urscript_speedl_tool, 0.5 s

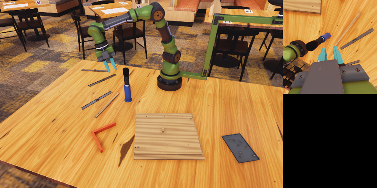R -174 496 890, 27 96 -5, -93 24 -28, 26. Camera 720, -1 60 80, 100 2 0

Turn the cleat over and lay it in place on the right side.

speedl(in_tool([0.093, 0.148, 0.116, -0.15, -0.33, 0.53]), a=5)
rq_move(186)
